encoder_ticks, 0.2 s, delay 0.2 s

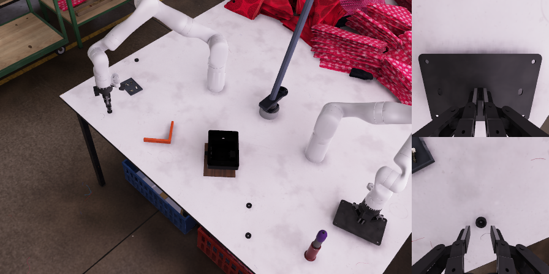R joints -35 53 -18 74 18 56 164, 585 -582 58, 0 0 -100, 50 87 0, 37. L joints -105 58 -68 116 67 59 166, 230 676 48, 0 0 -100, -27 96 0, 7. Camera 1298 722 1573, -47 -42 -78, -69 72 3
1648,2649,1838,2890,2248,2685,3911,37,848,2710,1272,3369,2808,2722,3942,7

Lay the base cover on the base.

1648,2649,1838,2890,2248,2685,3911,37,882,2625,1184,3451,2733,2730,3915,0
